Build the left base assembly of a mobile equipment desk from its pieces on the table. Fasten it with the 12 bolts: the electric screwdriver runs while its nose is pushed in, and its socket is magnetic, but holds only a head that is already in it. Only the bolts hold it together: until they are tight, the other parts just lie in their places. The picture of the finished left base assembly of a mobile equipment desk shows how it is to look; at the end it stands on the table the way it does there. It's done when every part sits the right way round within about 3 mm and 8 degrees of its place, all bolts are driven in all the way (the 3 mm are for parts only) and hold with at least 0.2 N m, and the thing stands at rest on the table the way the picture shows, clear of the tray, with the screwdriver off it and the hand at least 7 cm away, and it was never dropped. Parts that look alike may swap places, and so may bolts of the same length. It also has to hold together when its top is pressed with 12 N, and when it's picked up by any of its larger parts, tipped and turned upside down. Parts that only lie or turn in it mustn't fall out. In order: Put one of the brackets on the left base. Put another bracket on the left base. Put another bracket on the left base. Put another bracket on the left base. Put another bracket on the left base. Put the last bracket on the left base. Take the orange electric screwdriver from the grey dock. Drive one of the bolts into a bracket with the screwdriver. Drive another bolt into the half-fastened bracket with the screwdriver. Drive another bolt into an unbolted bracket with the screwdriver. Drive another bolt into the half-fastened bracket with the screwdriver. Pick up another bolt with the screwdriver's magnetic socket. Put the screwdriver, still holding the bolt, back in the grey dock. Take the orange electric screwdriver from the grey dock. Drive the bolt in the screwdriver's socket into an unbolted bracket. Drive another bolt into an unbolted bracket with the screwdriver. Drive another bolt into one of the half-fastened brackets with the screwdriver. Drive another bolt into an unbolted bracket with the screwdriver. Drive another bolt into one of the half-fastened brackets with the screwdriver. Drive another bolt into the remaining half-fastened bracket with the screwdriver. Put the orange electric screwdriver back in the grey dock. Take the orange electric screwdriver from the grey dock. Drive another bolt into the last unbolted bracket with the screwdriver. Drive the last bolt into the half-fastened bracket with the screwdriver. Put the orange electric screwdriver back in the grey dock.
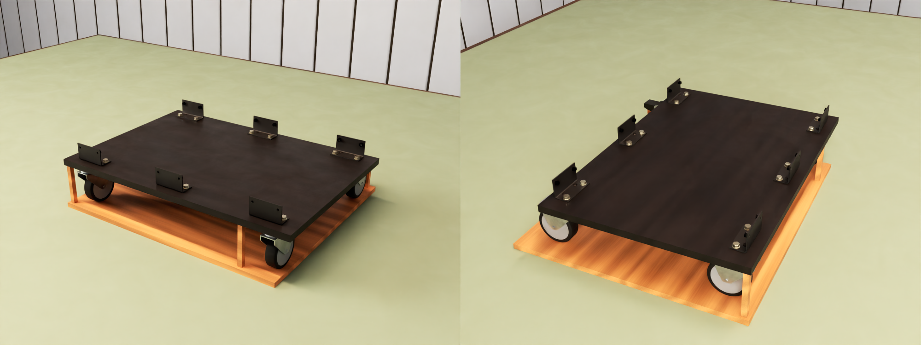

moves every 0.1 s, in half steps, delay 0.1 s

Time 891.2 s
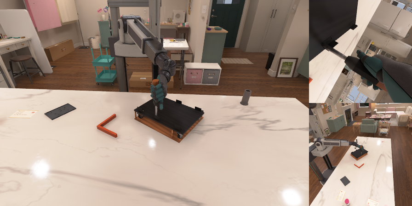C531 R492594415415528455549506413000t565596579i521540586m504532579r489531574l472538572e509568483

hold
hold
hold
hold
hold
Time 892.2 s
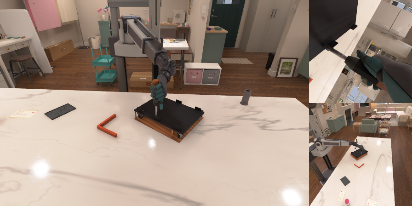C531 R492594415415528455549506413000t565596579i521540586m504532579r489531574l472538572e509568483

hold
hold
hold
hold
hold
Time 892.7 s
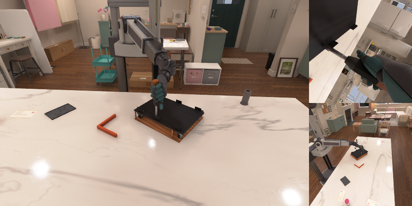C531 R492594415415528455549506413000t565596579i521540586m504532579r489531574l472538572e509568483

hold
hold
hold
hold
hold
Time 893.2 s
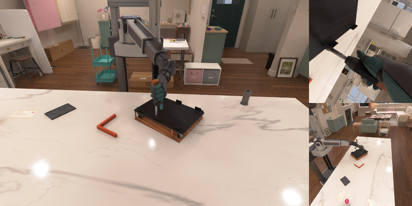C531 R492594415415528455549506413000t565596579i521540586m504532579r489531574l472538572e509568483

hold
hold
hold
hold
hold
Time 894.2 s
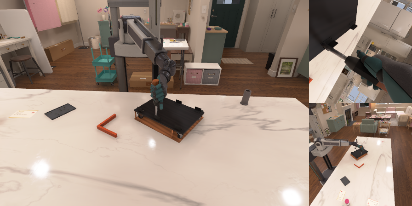C531 R492594415415528455549506413000t565596579i521540586m504532579r489531574l472538572e509568483

hold
hold
hold
hold
hold
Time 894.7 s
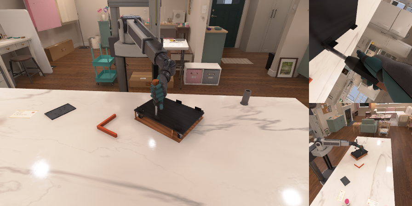C531 R492594415415528455549506413000t565596579i521540586m504532579r489531574l472538572e509568483

hold
hold
hold
hold
hold
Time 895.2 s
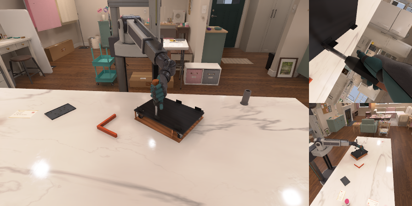C531 R492594415415528455549506413000t565596579i521540586m504532579r489531574l472538572e509568483

hold
hold
hold
hold
hold
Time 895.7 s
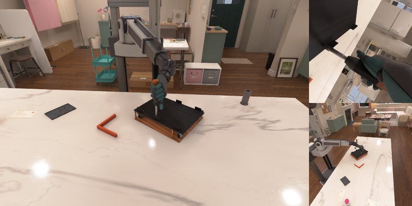C531 R492594415415528455549506413000t565596579i521540586m504532579r489531574l472538572e509568483

hold
hold
hold
hold
hold
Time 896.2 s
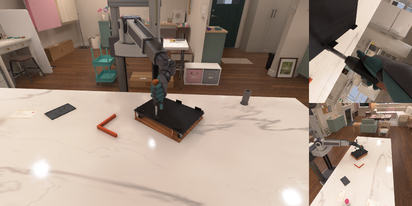C531 R492594415415528455549506413000t565596579i521540586m504532579r489531574l472538572e509568483

hold
hold
hold
hold
hold
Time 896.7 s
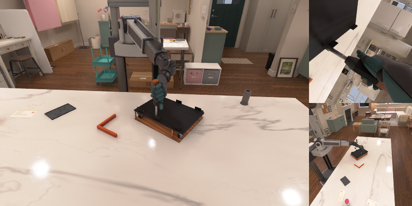C531 R492594415415528455549506413000t565596579i521540586m504532579r489531574l472538572e509568483

hold
hold
hold
R498504498
R498498498
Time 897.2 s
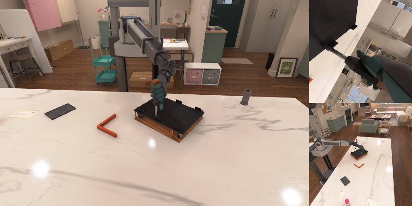C531 R492594415415528455549506413000t565596579i521540586m504532579r489531574l472538572e509568483

R498486498
R498472500
R490460502
R477456505
R466468502505496497500
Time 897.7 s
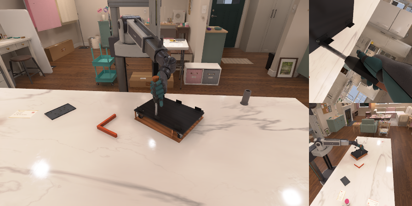C531 R491589415415527455549506413000t566596579i521540586m505532579r489531574l472538572e508564484

R459484493511492493500
R457494489515490493500
R454500488515490493500
R436504490518486490500
R411510489524482488500
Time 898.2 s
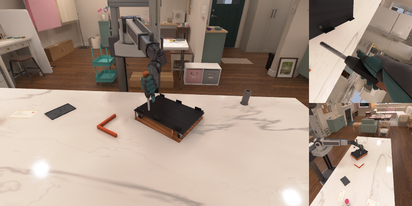C531 R481585414419535452555512417000t566596579i521540586m505532579r489531574l472538572e496556483

R397516491526480488500
R395522491526482488500
R396522495524482490500
R401522496523482493500
R400524500523484493500
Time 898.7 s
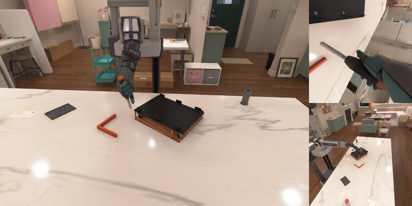C531 R456590412431552449569524431000t566596579i521540586m505532579r489531574l472538572e467551479

R402526502523486495500
R404528503523486495500
R409530504523484495500
R413532505524484497500
R415532507524486497500
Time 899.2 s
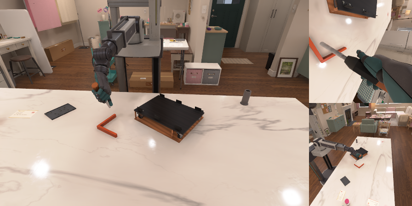C531 R430598412441565452579533448000t566596579i521540586m505532579r489531574l472538572e440551473

R418534510522486497500
R419536514522486499500
R418538517525486501500
R420538516525486501500
R417542515525486501500
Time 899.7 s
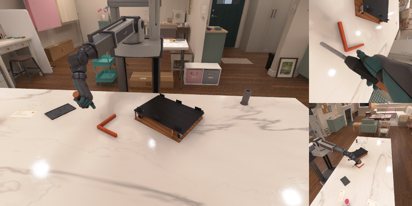C531 R407609416448575459585541468000t566596579i521540586m505532579r489531574l472538572e416554466

R417546513527484502500
R423550511529482502500
R431554512530482504500
R441556511530482505500
R449556512530482507500
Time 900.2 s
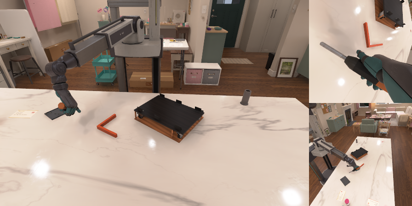C531 R386623420452582470587548493000t565596579i521540586m505532579r489531574l472538572e396562456

R461548511524486505500
R472536511515492503500
R482520510507496503500
R487510507
R493504504
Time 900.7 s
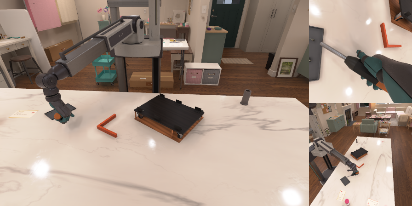C531 R376635423452585479585551511000t565596579i521540586m505532579r489531574l472538572e387572450

hold
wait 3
R500498500502500500500
hold
hold
hold
